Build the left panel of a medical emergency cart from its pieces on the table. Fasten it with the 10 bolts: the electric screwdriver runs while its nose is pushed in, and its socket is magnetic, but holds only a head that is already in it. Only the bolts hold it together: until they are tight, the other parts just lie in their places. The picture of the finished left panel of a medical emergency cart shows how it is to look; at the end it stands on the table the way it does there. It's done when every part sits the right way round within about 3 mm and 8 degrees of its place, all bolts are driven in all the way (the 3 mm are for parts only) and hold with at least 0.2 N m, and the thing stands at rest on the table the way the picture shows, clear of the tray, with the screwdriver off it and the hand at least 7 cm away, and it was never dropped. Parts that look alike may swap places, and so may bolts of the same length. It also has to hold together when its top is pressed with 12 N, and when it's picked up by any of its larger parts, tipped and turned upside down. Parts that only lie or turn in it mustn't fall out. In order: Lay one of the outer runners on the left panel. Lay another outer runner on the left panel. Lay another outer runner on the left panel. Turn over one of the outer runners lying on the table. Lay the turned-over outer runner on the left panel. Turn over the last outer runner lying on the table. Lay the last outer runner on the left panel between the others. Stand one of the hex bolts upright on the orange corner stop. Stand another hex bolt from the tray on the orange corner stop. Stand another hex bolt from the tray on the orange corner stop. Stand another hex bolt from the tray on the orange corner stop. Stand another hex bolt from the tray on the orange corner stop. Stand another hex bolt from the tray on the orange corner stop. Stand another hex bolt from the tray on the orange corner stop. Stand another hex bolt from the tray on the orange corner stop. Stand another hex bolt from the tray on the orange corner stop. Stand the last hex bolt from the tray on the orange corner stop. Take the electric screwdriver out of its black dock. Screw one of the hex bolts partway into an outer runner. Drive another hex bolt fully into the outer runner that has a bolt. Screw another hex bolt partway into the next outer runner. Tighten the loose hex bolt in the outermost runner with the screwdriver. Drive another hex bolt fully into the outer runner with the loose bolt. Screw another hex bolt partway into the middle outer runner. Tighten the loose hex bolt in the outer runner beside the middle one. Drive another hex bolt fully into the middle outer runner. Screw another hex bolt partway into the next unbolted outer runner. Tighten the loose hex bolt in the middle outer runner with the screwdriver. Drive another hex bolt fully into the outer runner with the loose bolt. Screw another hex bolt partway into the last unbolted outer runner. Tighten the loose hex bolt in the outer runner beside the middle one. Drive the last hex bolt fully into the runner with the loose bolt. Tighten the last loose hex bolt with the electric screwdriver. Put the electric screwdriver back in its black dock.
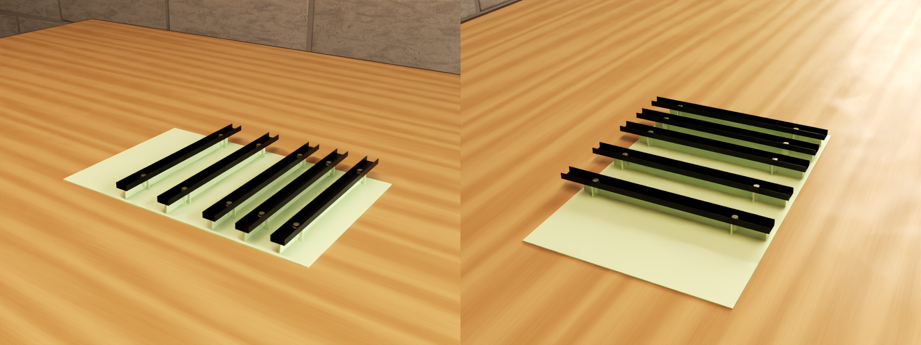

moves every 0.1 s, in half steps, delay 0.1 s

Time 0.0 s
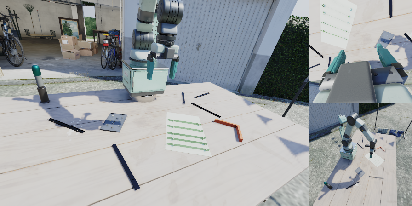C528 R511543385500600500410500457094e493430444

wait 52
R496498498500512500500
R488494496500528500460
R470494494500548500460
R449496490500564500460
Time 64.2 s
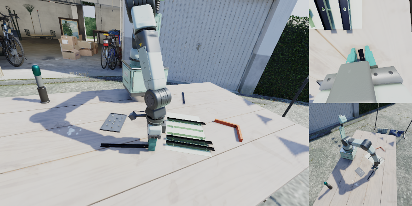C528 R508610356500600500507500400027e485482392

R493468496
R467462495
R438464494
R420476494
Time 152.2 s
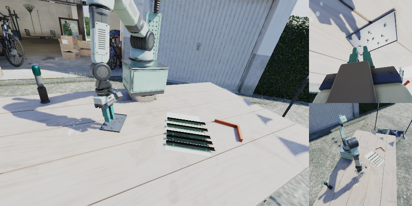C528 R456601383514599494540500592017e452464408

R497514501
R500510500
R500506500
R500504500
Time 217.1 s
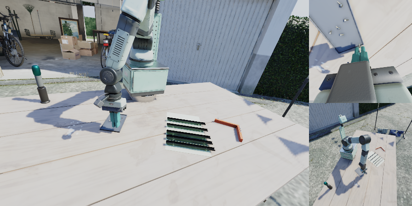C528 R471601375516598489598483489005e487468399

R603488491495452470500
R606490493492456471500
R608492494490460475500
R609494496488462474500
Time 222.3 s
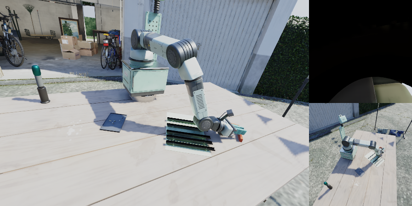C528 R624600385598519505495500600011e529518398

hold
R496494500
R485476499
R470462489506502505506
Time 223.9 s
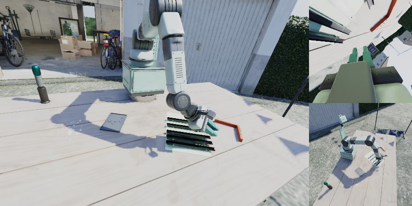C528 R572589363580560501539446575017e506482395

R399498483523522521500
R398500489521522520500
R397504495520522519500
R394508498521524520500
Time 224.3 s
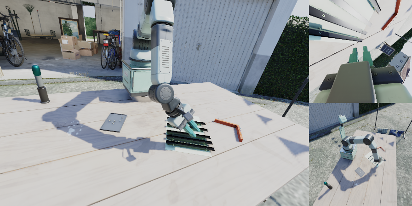C528 R549589359570571500559442556017e500475396

R392506502521526520500
R394504507519526521500
R392504511517528520500e491480509
R394504514517530520500
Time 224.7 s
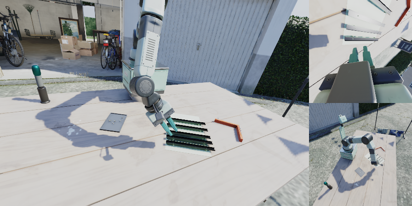C528 R522590360558582499578446531017e495470398

R399502519516530521500
R398502521514530521500
R398504525514532521500
R395506530513534522500
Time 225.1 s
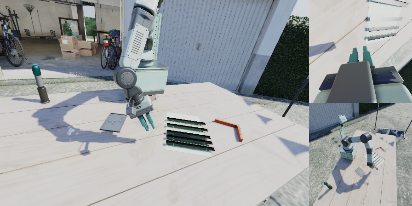C528 R499590364544590497590456505017e493466400

R396506538512536521500
R398506543512540521500
R403508546511542523500
R410512546508544524500
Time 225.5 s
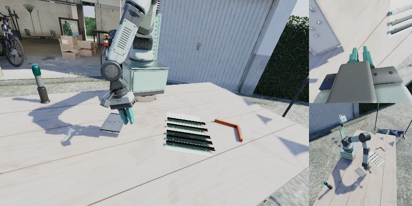C528 R477592373528596495592472474017e490464402

R411514552507546526500
R418516553504548527500
R427522553500554527500
R438528547497552528500e498514490
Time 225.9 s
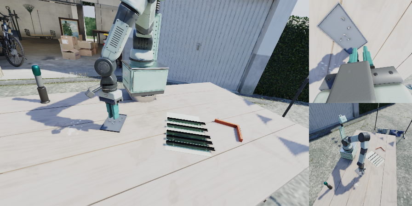C528 R460595383510599493583488445017e488463402

R454528538497546523500
R471526526497536519500
R485526517498520513500
R496524509498506504500
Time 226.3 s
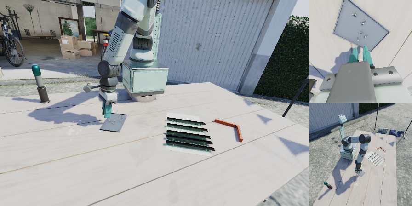C528 R450600392489599491560499420017e490468399

R499518502
R500512500500500500500
R500506500
hold
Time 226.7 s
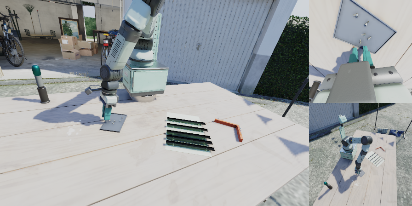C528 R449605393487599491557500418017e493474396

hold
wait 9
R500502500
hold
R500500500
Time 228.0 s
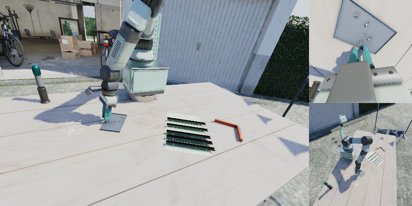C528 R449605393487599491557500418017e493474396

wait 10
R502492501502496501500
R502476501506488501500
R502468510514472498540
R500470527521452497540e469458522
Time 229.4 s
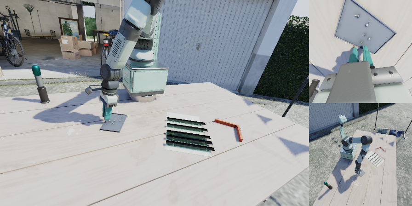C528 R449603393487599493561502421017e492471397

R499474542525438495540
R500482554529434492540
R502488559530436488540
R504494555527440487534
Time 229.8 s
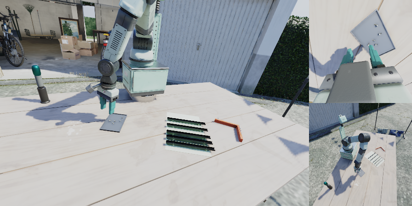C528 R449597401492599506588510454056e488464401

R502500546522446487500
R499504533517456488500
R498504521514466489500
R500504513511476492500
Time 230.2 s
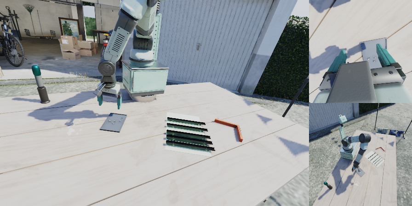C528 R450596411496598520600505495090e489466400

R501506507507484495500
R500506504504490497500
R499504502501494498500
R500504500
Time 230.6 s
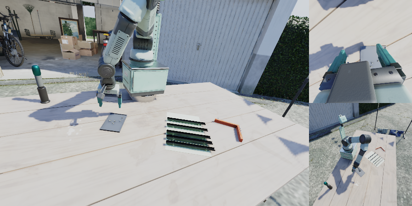C528 R449598413497597526600501509090e489469398

R501504498
hold
hold
hold
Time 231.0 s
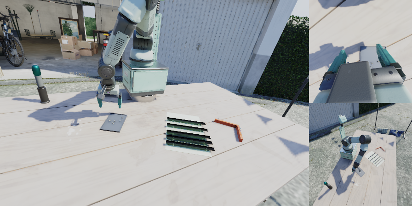C528 R450598413497597525600500510090e489469398

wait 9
R499498497499506502460
R499492493493518505460
R500490482486532511460
R502492470481550515460
R504494460477560515460
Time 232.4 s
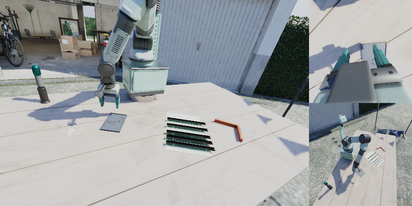C528 R449597411496598520600505496063e489467399

R507496454473564513469
R510496453474564512500
R510500458475560510500
R510502462477554506500
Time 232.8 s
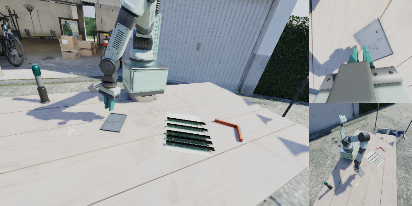C528 R451596402492600505586510450018e488463402

R506500474480542504500
R503500481484532501500
R501500489488522501500
R501502494493514501500
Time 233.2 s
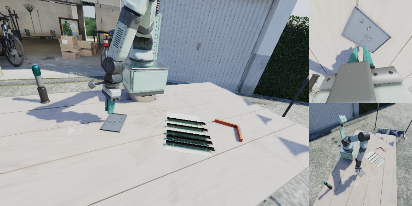C528 R452596395488599494564503423018e489462402

R502504496496508500500
R501506498
R500506500
R499504502500500500500
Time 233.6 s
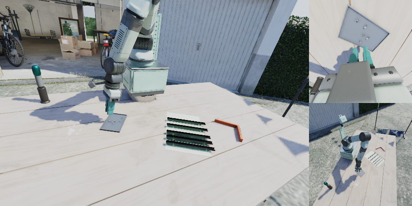C528 R453597394487599491558500418018e492464401

hold
R500500500
hold
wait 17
R493504496500504500500
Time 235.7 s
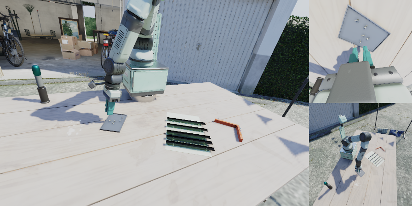C528 R452598395487599491558500418018e493465401

R485512490500508500500
R484520487500508500500
R488526492
R494524495500502500500
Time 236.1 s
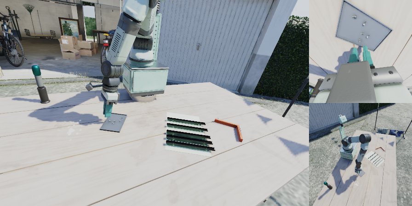C528 R449602393487599492554500416018e490469398

R496518498
R500512500
R500508500
hold
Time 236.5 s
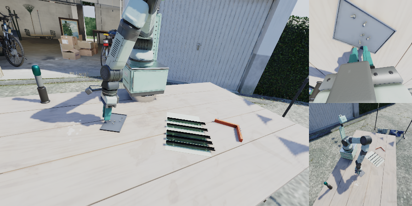C528 R449605392487599492553500415018e490472396

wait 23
R502500501500500500494
R503506499
R503510499500502500500
R501508498
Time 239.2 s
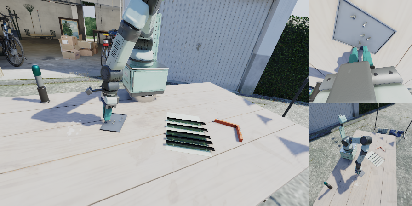C528 R449605392487599492553500415014e491473396

R500506500
R500504500
R500504500
hold
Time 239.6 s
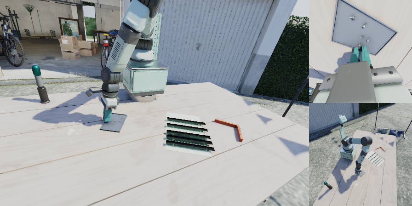C528 R449607392487599492553500415012e491475395

hold
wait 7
R500504500
R502510501
R502510501
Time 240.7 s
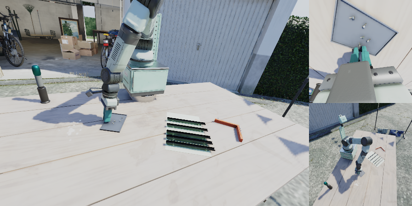C528 R449608392487599492553500415012e492476394

hold
hold
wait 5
R500500500500500500497
hold
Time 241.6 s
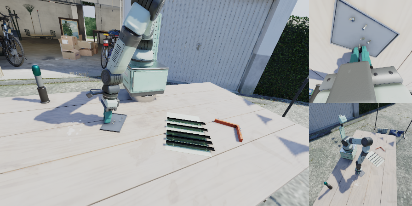C528 R450609392487599492553500415012e492477394

R500500500500500500507
R500500500500500500497
hold
hold
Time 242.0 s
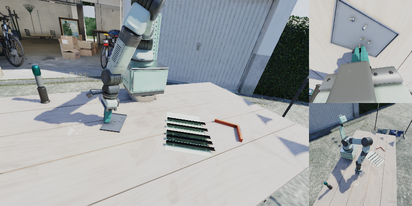C528 R450609392487599492553500415005e492477394

R500500500500500500507
hold
hold
hold
hold
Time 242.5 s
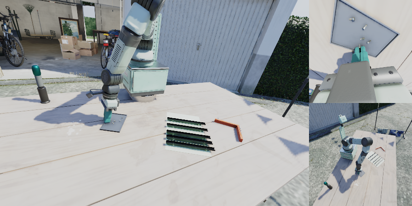C528 R450609392487599492553500415006e492477394

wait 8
R500498500
R503486499501496498500
R505472498502492496500
R515472492505478489500
R525482481511460483500e432460520
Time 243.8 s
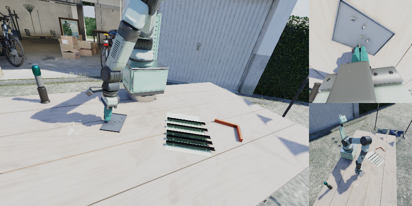C528 R451604392491599493560499420006e487470397

R532488471511450479500e463482511
R546488462508444475500
R562488457506438470500
R574488450504436469500
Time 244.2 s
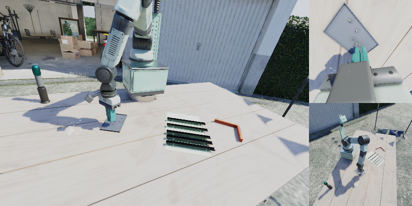C528 R462601383512599500587489451006e484468398

R581490449500440469500
R589490451497446470500
R590490458495450470500
R594492460492452471500
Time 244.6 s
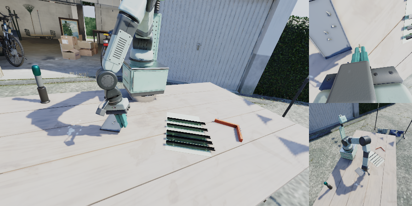C528 R478600374530595507595471486006e486471397

R598494462488456470500
R595498467488460470500
R597498468487460471500
R597496472485462472500
